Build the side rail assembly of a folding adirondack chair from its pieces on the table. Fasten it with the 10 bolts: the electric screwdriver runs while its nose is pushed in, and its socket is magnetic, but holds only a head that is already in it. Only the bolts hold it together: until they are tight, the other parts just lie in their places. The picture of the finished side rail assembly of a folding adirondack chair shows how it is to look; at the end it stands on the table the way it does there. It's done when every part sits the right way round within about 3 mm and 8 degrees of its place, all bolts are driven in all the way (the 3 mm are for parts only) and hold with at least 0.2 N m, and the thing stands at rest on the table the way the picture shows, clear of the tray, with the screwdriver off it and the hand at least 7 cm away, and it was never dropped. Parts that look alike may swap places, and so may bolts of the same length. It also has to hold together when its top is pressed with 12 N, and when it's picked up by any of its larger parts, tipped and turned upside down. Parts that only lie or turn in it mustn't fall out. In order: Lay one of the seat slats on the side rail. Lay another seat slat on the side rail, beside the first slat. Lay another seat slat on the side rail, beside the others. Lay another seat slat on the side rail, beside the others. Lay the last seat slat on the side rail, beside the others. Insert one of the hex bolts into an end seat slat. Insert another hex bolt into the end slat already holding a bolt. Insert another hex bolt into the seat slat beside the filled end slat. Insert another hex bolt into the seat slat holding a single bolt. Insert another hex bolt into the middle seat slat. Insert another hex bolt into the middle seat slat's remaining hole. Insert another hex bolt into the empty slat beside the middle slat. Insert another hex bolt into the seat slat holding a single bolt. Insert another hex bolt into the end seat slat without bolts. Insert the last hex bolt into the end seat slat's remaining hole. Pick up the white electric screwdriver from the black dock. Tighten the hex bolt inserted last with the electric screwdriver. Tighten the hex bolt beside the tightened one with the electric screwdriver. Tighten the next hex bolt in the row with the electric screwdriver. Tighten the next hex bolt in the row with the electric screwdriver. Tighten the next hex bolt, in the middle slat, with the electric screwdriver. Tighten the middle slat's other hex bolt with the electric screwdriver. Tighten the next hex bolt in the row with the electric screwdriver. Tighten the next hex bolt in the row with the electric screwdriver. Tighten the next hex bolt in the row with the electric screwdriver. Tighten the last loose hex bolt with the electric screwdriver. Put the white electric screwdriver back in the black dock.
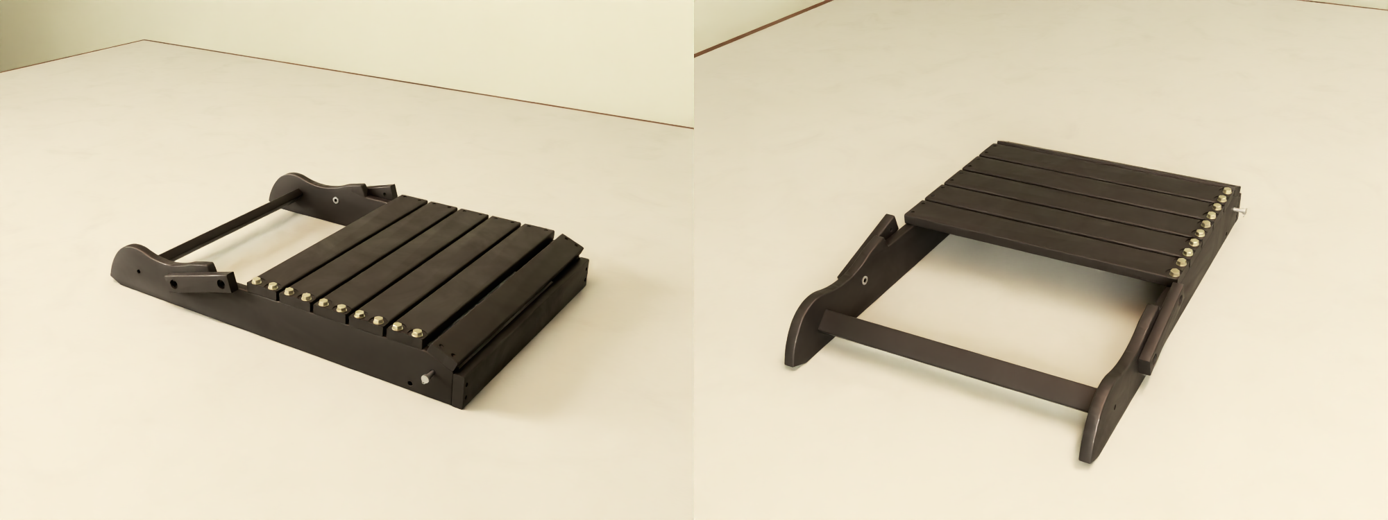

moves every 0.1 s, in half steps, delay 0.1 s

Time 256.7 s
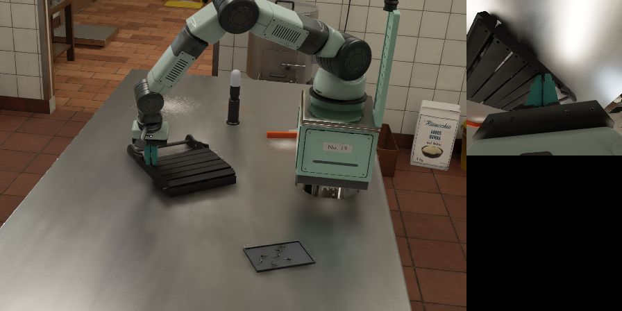C525 R456710672500595530400500499007e508592650

R502506499
hold
hold
hold
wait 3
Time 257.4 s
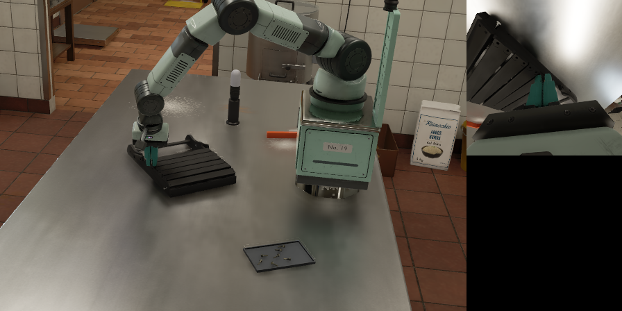C525 R456711672500595530400500499007e508592650

hold
hold
R500502500
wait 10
R499500498
hold
R499502498
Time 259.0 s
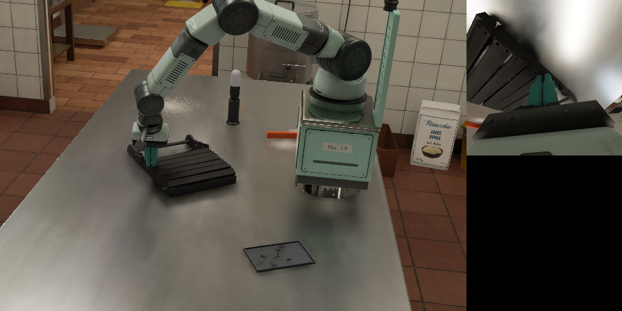C525 R456711672500595530400500499007e508593650

hold
R500500500500500500505
hold
hold
